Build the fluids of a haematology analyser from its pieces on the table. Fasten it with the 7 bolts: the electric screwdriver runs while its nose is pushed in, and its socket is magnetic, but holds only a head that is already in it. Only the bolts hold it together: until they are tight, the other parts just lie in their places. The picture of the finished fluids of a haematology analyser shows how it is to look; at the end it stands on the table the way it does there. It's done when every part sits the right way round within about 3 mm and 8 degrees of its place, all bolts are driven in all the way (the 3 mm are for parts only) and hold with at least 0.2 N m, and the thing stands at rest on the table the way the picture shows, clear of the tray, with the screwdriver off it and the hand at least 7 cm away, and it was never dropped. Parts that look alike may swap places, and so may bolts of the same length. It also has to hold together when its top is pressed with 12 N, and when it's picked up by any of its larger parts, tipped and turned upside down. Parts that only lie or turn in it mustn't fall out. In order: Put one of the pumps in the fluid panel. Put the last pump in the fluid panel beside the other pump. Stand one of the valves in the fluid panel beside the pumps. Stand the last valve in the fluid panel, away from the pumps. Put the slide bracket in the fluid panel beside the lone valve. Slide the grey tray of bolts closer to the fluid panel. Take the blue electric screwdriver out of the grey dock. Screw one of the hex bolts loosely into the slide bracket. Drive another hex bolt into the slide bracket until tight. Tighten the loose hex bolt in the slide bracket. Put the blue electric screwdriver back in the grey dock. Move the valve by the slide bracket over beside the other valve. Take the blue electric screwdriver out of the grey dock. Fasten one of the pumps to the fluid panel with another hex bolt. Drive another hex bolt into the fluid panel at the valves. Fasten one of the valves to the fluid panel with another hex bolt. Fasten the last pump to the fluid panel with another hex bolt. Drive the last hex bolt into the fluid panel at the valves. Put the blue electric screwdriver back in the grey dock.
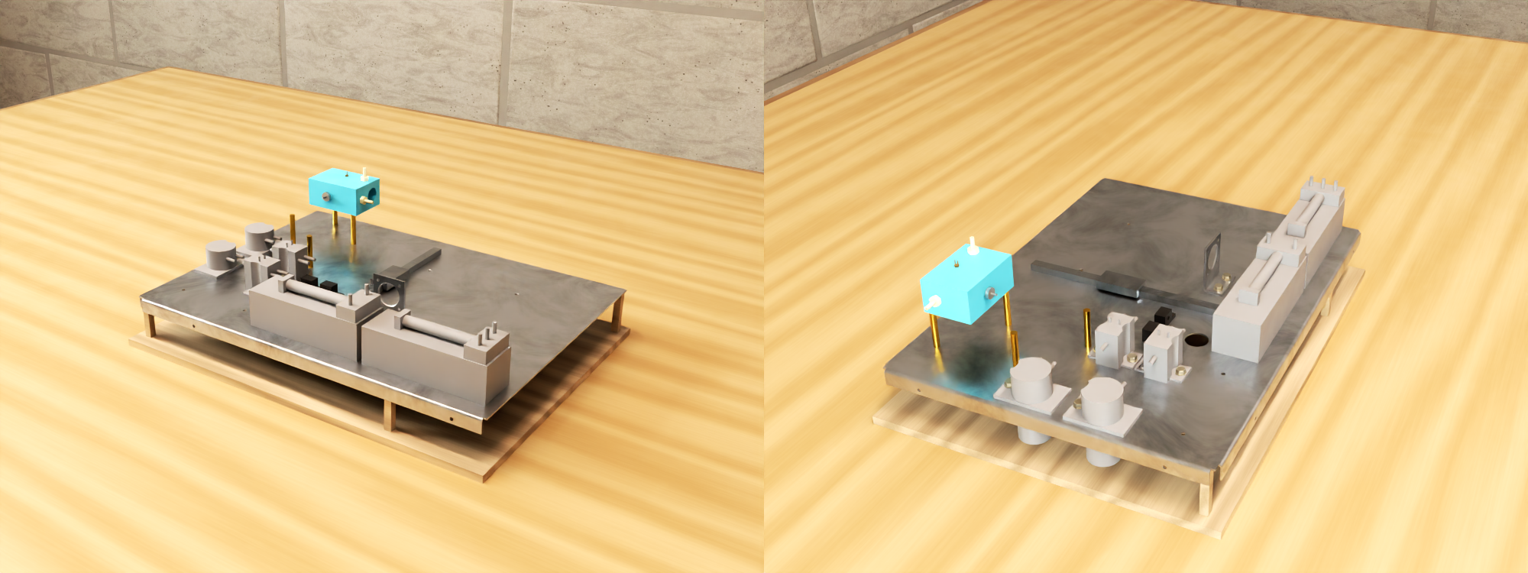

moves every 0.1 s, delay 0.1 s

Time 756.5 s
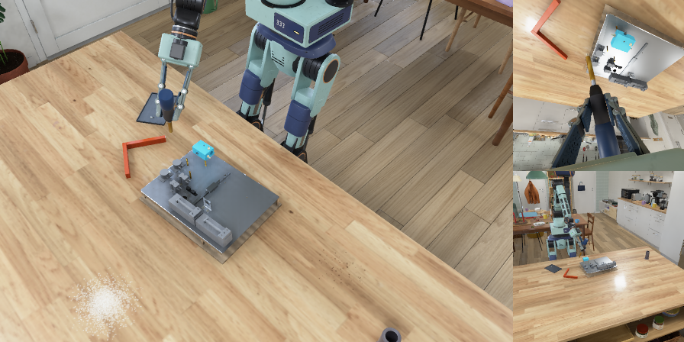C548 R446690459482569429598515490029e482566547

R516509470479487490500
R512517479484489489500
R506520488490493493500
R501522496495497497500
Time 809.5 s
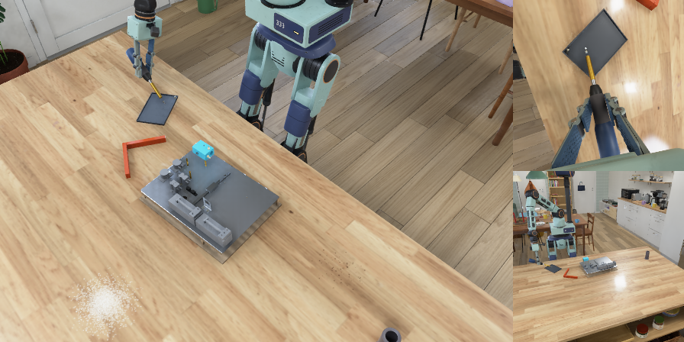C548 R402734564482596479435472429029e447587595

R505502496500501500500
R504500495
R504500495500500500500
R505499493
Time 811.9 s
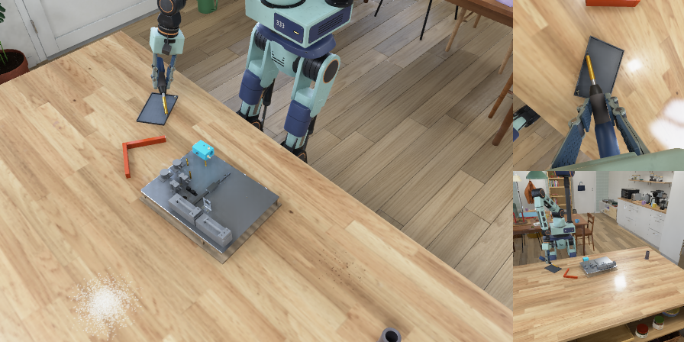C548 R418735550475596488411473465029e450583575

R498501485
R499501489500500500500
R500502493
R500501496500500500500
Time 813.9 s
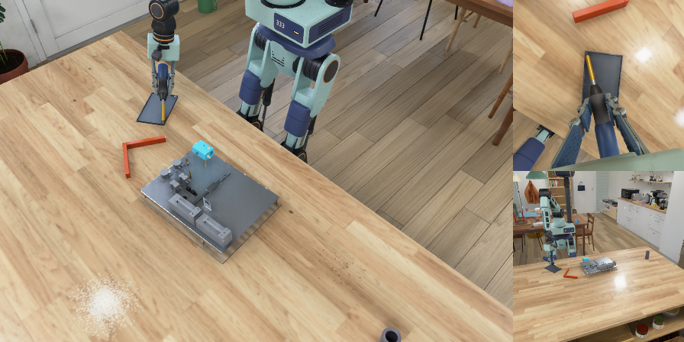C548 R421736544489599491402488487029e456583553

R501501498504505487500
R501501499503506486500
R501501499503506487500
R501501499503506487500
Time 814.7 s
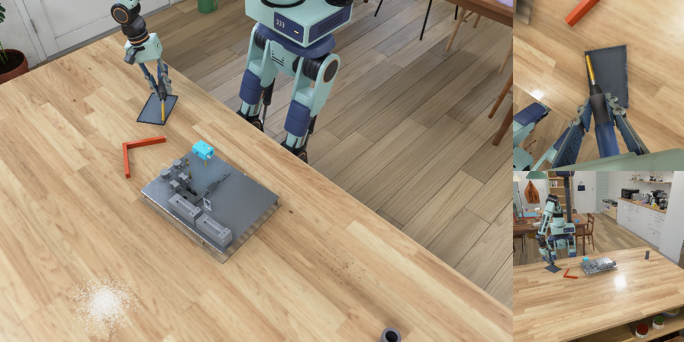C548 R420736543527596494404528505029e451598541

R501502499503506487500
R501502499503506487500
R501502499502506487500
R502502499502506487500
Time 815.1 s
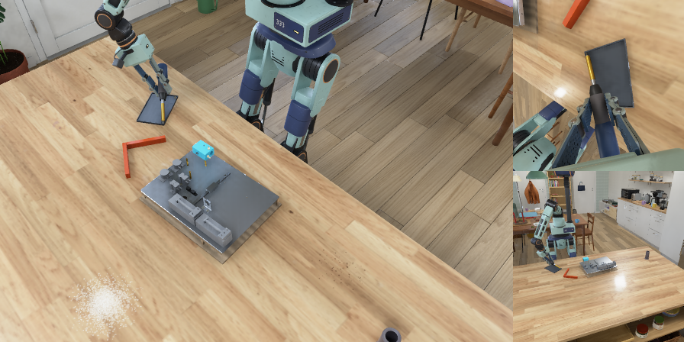C548 R420736543545589492412546514029e445609543

R502502498503506486500
R502502498503506486500
R502502498503506486500
R502501499502506487500
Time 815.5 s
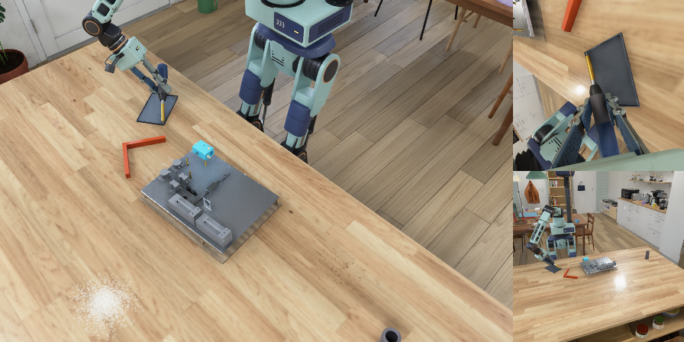C548 R420736543562578488425563523029e439622547

R502501499502506487500
R501501498502506487500
R501502498502505487500
R501502498502504490500
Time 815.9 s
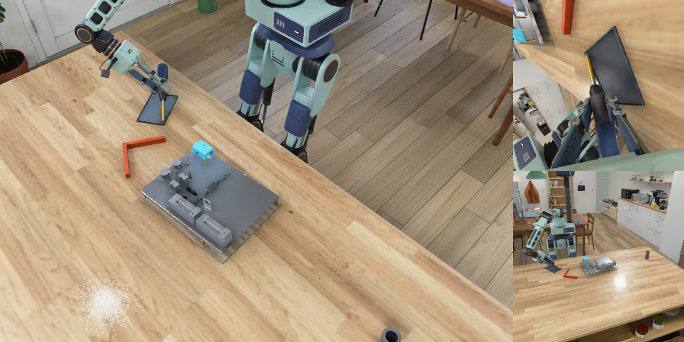C548 R420736544574565483441575531029e434635554

R501501499502503493500
R501499500502502496500
R500496501501500498500
R497490501501496500500
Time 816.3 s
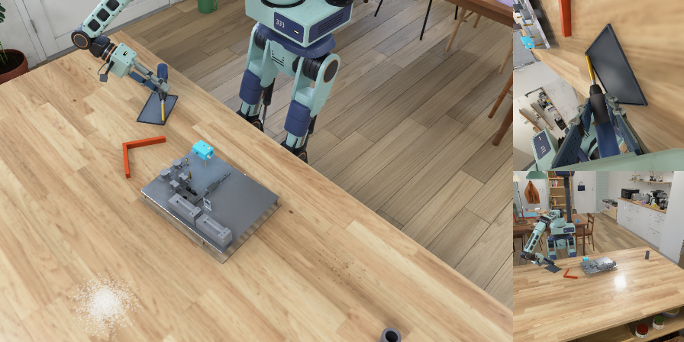C548 R420736543579558480450580534029e433640556

R493484500501493500500
R493484500500493500500
R495488501500494500500
R497493500
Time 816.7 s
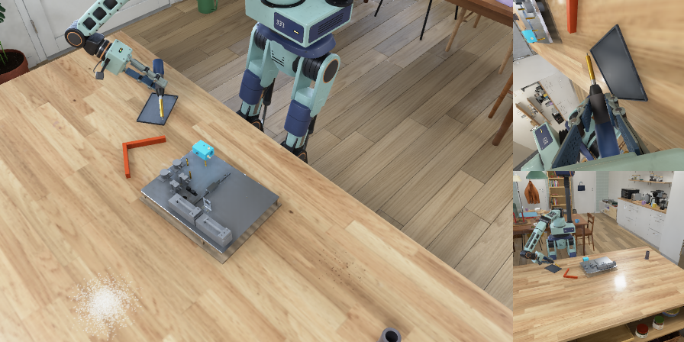C548 R417730544580558488447579530029e434640555

R499497499
hold
hold
hold
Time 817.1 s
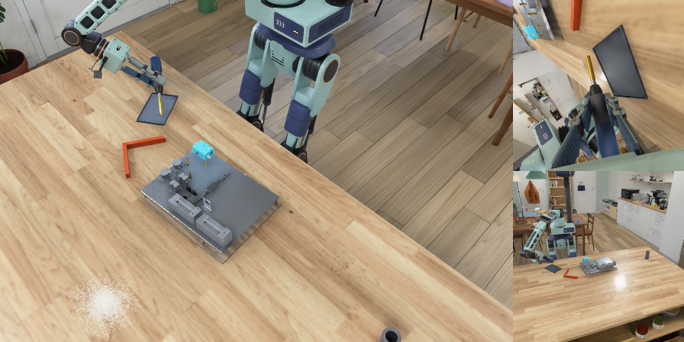C548 R417729544580558489446579529029e434639555

hold
hold
hold
hold
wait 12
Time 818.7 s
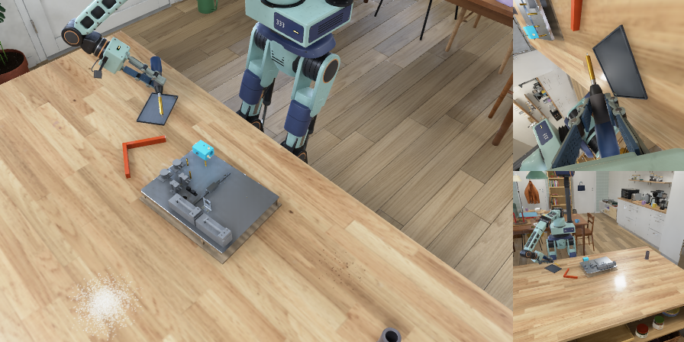C548 R417729544580558489446579529029e434639555

hold
hold
hold
hold
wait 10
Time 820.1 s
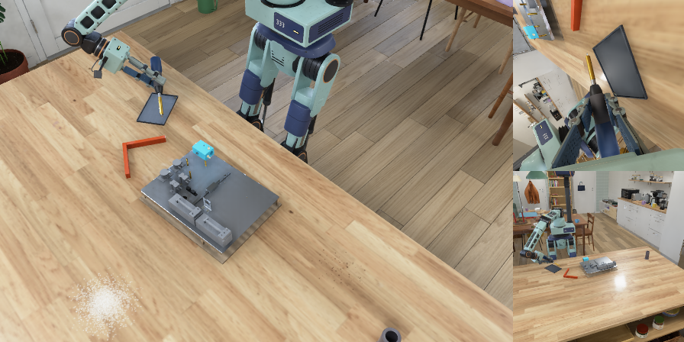C548 R417729544580558489446579529029e434639555

hold
hold
hold
hold
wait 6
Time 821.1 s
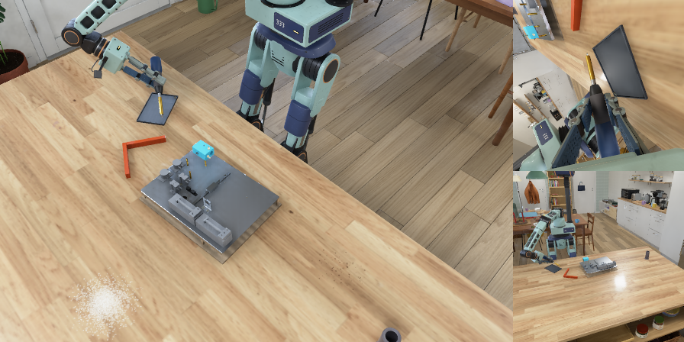C548 R417729544580558489446579529029e434639555

hold
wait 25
R500497499500499501500
R501493498499498502500
R502486495498497506500
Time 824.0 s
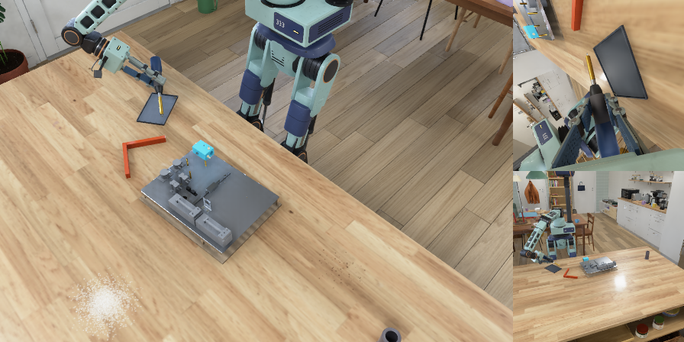C548 R417728543580560490445579527029e434637553

R504477492498495510500
R505468485497491515500
R506464479497487519500
R508462473497485522500
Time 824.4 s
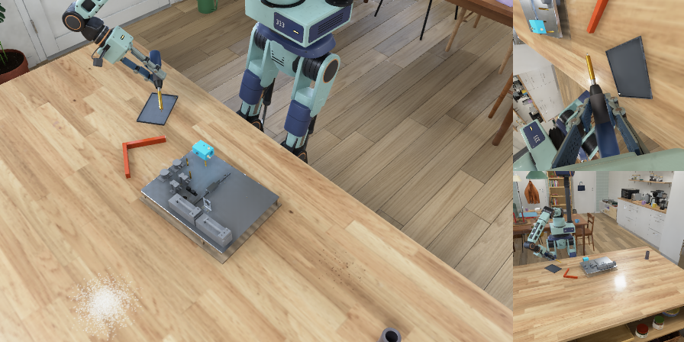C548 R419716537566575495426566516029e444611543

R510463469497484523500
R511466467499483522500
R511470466501482521500
R512472463502482520500
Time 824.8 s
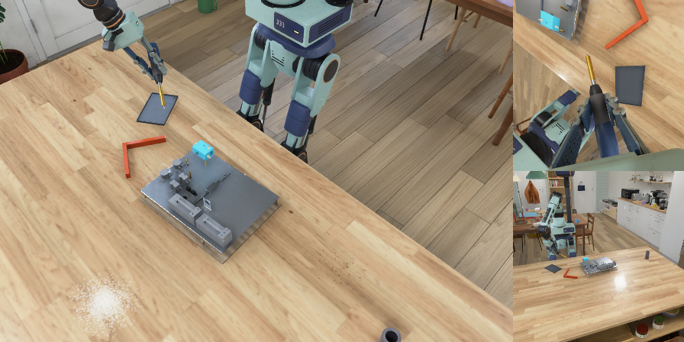C548 R424702523536593506407537493029e468584534

R514472460502482519500
R515474459504481519500
R514477459506481519500
R515479458507481519500
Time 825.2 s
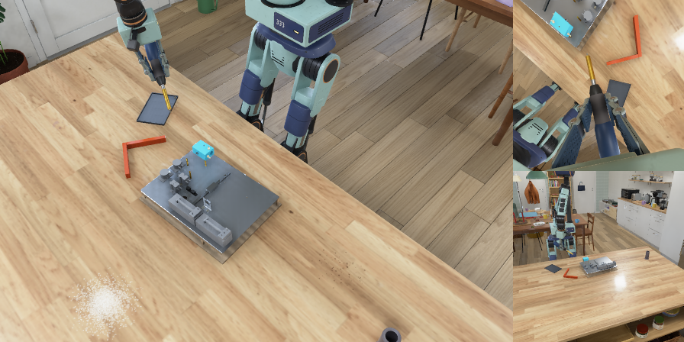C548 R431691506504598518406510467029e492573529

R516481458509481519500
R516485458511480519500
R516490459512481518500
R515494459514481518500e547525472
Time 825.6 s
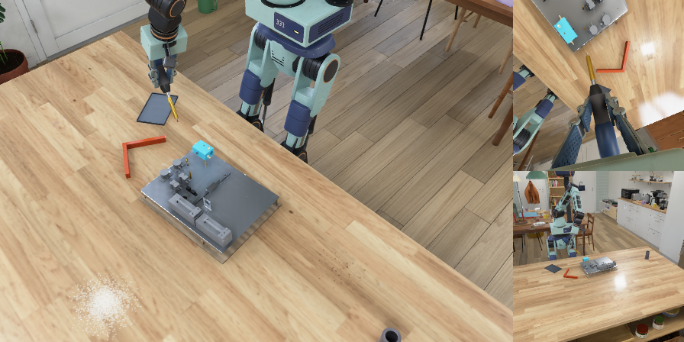C548 R438685488470591528420492441029e513575520

R514498463515483518500
R513503465517483517500
R511507469518484517500
R509514472519485516500
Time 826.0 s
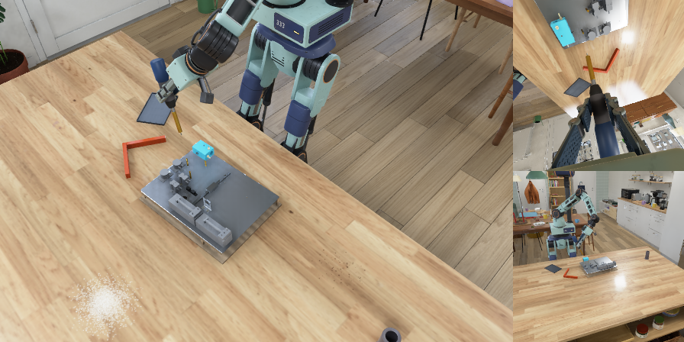C548 R443686473440570537440491420029e530592508

R510522475519487515500
R507529483515490512500
R503531491509494507500
R501526498
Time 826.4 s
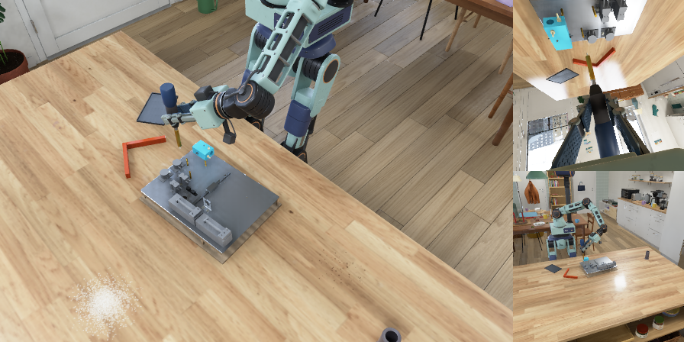C548 R446697465423549541454501411029e538615499

R500522500
R501517500500500500500
R501513500
R500508500
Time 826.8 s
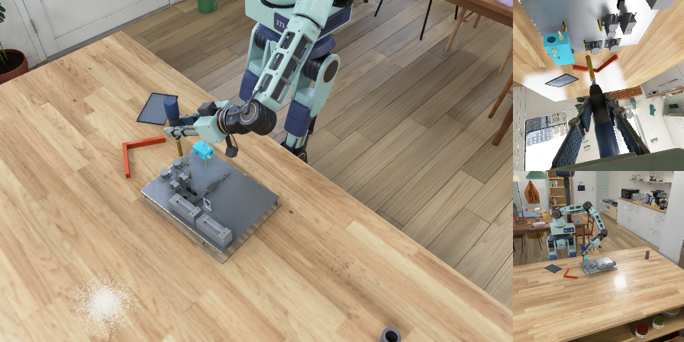C548 R446706465423548541454501411029e538621497

R500502500
hold
hold
hold
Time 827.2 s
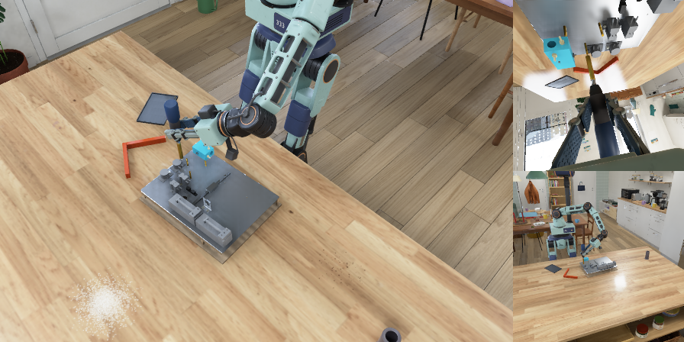C548 R446707465423549541454501411029e537621497

hold
hold
hold
hold
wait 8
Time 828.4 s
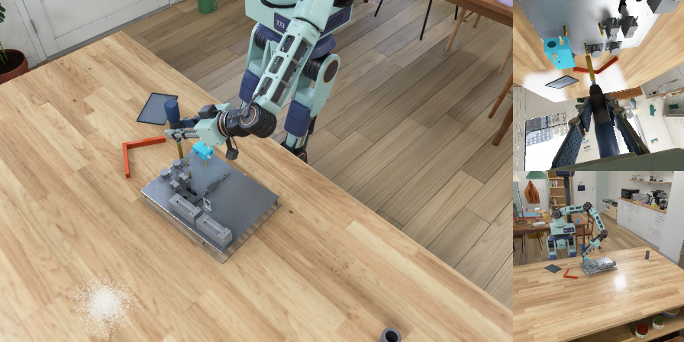C548 R446707465423549541454501411029e537621497

hold
hold
hold
hold
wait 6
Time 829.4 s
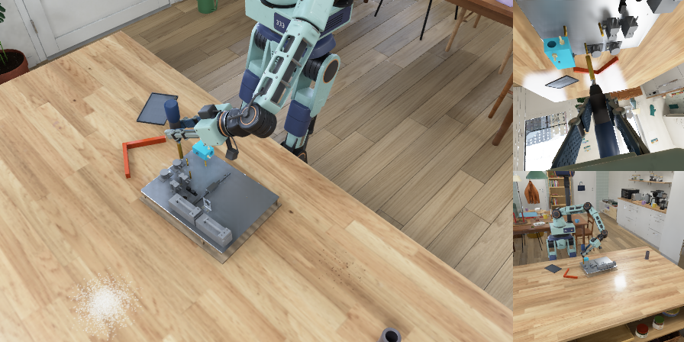C548 R446707465423549541454501411029e537621497

hold
hold
hold
hold
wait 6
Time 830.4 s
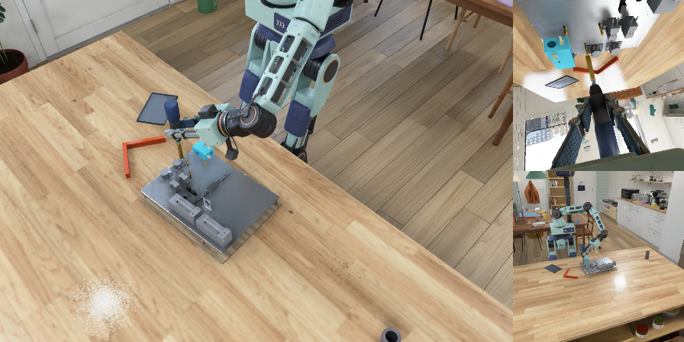C548 R446707465423549541454501411029e537621497

hold
hold
hold
hold
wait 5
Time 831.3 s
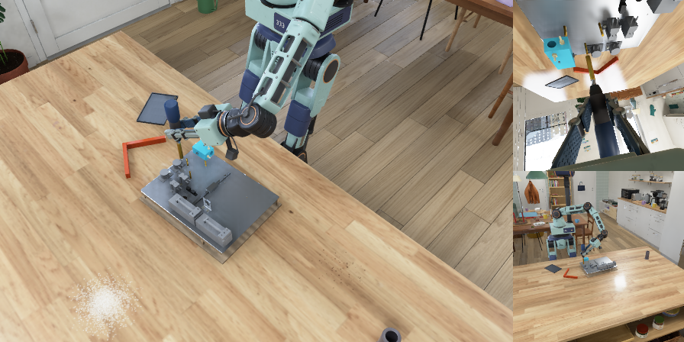C548 R446707465423549541454501411029e537621497

hold
hold
hold
hold
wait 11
